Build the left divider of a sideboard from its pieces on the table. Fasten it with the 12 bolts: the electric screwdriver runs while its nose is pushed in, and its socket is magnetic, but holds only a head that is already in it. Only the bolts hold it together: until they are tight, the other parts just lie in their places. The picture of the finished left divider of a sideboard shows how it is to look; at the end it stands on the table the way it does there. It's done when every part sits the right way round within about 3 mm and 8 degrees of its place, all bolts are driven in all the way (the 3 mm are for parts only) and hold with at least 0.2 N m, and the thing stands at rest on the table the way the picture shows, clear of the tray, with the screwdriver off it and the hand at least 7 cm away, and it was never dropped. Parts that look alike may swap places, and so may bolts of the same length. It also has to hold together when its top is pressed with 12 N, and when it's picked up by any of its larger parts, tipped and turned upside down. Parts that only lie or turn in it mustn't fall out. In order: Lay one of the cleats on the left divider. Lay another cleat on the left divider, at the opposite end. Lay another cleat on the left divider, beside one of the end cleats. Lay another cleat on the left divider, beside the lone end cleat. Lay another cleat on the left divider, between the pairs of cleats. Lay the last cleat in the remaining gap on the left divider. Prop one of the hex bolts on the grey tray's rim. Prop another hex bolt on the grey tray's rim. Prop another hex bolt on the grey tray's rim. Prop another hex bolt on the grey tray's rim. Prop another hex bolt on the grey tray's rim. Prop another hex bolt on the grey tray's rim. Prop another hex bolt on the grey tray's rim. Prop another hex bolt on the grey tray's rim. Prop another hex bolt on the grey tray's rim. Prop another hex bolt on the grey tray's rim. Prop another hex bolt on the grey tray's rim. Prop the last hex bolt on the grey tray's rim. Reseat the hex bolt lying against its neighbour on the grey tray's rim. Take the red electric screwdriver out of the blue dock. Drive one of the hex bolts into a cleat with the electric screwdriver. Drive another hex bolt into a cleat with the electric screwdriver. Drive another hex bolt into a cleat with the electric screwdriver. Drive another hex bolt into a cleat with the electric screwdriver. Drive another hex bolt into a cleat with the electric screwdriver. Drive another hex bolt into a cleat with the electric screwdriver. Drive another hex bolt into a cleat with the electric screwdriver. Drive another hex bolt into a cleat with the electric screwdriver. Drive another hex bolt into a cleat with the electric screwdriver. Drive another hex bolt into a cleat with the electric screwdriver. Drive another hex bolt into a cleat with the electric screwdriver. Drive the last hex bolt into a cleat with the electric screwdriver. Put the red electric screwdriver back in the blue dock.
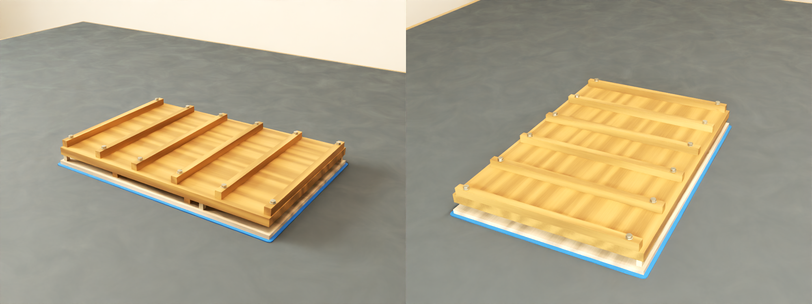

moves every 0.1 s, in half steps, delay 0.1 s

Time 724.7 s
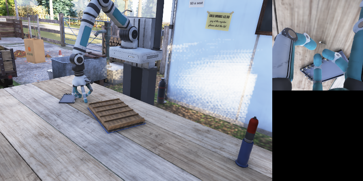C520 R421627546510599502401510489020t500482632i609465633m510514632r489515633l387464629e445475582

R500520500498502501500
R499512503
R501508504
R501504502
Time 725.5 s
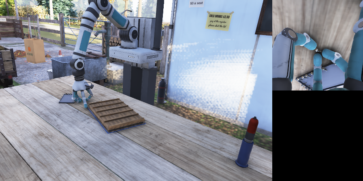C520 R422633544510599501401510490020t500482632i609465633m510514632r489515633l387464629e443480579

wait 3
Rt500502500m498498500r502498500
Rt500505500m497496500r503496500
hold
Rt500504500m497496500r503496500
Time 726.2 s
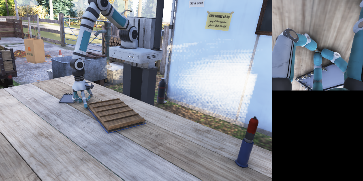C520 R422633544510599501401510490014t500485632i609465633m509512633r491513633l387464629e443480579

Rt500505500m497496500r503496500
Rm497496500r503496500
Rt500505501m497496500r500500499
Rt500500499m499499499r501499499
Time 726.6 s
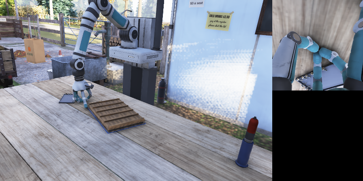C520 R422633544510599501401510490005t500490633i609465633m507508634r493509634l387464629e443480579

Rt500501498i503499497m498499498r502498498l502501502
Ri501500499l505501504
Rt500502499i499500500m498499498r503497498l506502505
Rl506502505
